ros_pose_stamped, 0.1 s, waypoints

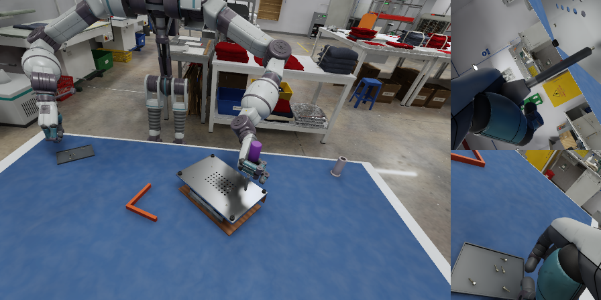R 546 -329 837, 0 -1 -100, 95 31 0, 0, tips 24 43 133, 27 74 135, 9 54 93. L 801 575 985, 65 76 -6, -76 65 -4, 0, tips 48 -74 129, 29 -47 86, 8 -47 84. Base. Camera 1327 406 1461, -80 2 -60, -5 99 10
right_pose: {position: {x: 0.5459, y: -0.3294, z: 0.8371}, orientation: {x: 0.587, y: 0.810, z: -0.004, w: 0.002}}
right_gripper: {position: 0.0003}
right_thumb: {thumb_x: 0.0238, thumb_y: 0.0431, thumb_z: 0.1331}
right_index: {index_x: 0.0267, index_y: 0.0736, index_z: 0.1353}
right_middle: {middle_x: 0.0088, middle_y: 0.0540, middle_z: 0.0927}
left_pose: {position: {x: 0.8006, y: 0.5745, z: 0.9851}, orientation: {x: -0.316, y: 0.657, z: 0.275, w: 0.627}}
left_gripper: {position: 0.0000}
left_thumb: {thumb_x: 0.0478, thumb_y: -0.0738, thumb_z: 0.1294}
left_index: {index_x: 0.0293, index_y: -0.0470, index_z: 0.0856}
left_middle: {middle_x: 0.0076, middle_y: -0.0468, middle_z: 0.0839}
base: {forward: 0.0000, left: 0.0000, turn_left: 0.000}

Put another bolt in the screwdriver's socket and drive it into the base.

right_pose: {position: {x: 0.5460, y: -0.3290, z: 0.8371}, orientation: {x: 0.587, y: 0.810, z: -0.004, w: 0.002}}
right_gripper: {position: 0.0000}
right_thumb: {thumb_x: 0.0239, thumb_y: 0.0428, thumb_z: 0.1330}
right_index: {index_x: 0.0269, index_y: 0.0734, index_z: 0.1353}
right_middle: {middle_x: 0.0088, middle_y: 0.0542, middle_z: 0.0922}
left_pose: {position: {x: 0.8016, y: 0.5752, z: 0.9826}, orientation: {x: -0.317, y: 0.660, z: 0.273, w: 0.624}}
left_thumb: {thumb_x: 0.0462, thumb_y: -0.0779, thumb_z: 0.1275}
left_index: {index_x: 0.0304, index_y: -0.0559, index_z: 0.0698}
left_middle: {middle_x: 0.0082, middle_y: -0.0576, middle_z: 0.0727}
base: {forward: 0.0000, left: -0.0004, turn_left: 0.000}
